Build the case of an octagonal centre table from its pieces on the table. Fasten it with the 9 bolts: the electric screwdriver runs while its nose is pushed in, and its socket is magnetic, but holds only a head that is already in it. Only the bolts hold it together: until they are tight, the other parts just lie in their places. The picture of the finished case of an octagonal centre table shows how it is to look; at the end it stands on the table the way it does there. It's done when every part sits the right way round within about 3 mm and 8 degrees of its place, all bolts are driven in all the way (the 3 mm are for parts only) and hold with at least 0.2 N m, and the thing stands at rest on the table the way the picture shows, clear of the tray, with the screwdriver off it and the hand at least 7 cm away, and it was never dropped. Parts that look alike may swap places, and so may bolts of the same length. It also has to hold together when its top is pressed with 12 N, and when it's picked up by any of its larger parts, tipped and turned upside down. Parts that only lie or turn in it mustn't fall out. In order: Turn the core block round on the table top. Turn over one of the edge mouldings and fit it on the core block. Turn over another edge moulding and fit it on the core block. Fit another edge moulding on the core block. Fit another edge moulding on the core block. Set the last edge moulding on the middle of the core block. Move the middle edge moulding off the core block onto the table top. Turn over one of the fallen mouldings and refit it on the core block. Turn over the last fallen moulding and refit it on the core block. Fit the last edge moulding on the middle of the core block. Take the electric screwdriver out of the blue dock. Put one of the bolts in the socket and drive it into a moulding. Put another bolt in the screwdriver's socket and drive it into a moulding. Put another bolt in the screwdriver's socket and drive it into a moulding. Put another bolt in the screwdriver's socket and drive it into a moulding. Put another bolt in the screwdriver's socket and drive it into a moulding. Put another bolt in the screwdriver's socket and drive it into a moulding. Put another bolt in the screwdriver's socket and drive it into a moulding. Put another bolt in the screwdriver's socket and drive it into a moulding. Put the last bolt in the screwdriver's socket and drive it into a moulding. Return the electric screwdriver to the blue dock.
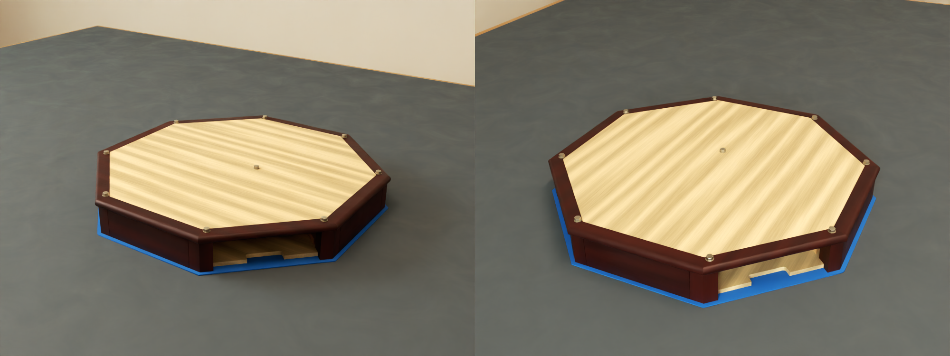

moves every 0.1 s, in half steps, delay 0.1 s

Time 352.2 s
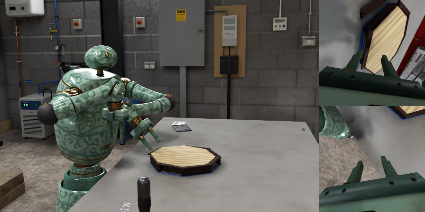C510 R450611652500600500588500453050e386577624 L492635697561572468564431467053e507595768

L505508498
L506508497e499516506
L507506495
L506506497
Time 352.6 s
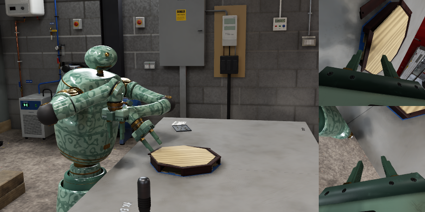C510 R450611652500600500588500453050e386577624 L493637696561572468564431467053e507598769

L506506497
L506506497
L506506497
L505506498
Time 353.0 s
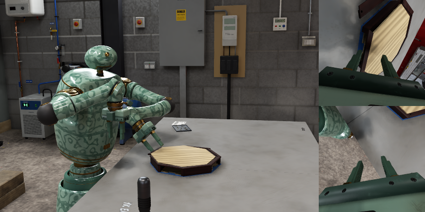C510 R450611652500600500588500453050e386577624 L495639695561572468564431467053e507599769

L505506498
L506506497
L505508496
L504506497
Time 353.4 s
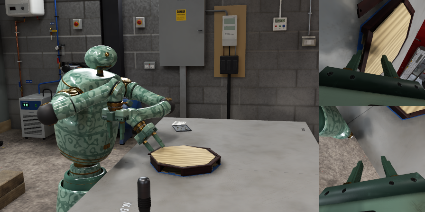C510 R450611652500600500588500453050e386577624 L497641695561572468564431467053e507599770

L503502499
L503500499
L500500500
hold
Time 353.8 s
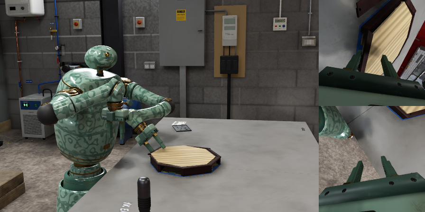C510 R450611652500600500588500453050e386577624 L497641694561572468564431467053e507600770

hold
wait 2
L500500500500500500488
L497500501
L499500502
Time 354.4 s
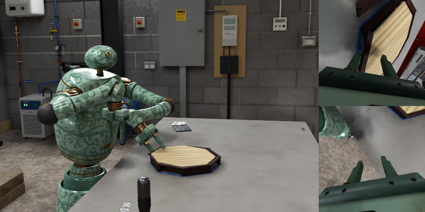C510 R450611652500600500588500453050e386577624 L497642694561572468564431467041e507600770

L499498502
L500494500
L498490499
L498488499500500500503
